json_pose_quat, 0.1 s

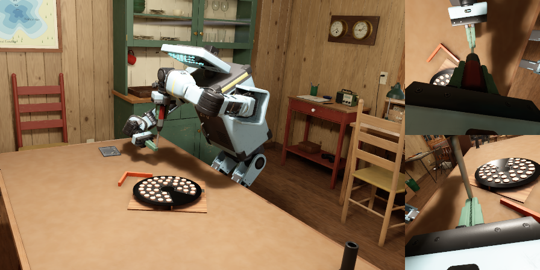R 438 8 107, -25 93 -29, 97 26 0, 2. L 428 46 281, 4 -16 -99, -100 8 -6, 32. Base. Camera 1220 1587 719, -54 -79 -29, -84 54 6
{"right": {"position": [0.438, 0.008, 0.107], "rotation": [0.474, -0.487, -0.636, -0.364], "gripper": 0.002}, "left": {"position": [0.428, 0.046, 0.281], "rotation": [0.039, 0.674, -0.734, 0.074], "gripper": 0.032}, "base": [0.000, 0.000, 0.000]}

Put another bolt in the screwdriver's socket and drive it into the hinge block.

{"right": {"gripper": 0.009}, "left": {"position": [0.427, 0.046, 0.281], "rotation": [0.043, 0.674, -0.734, 0.077], "gripper": 0.000}}
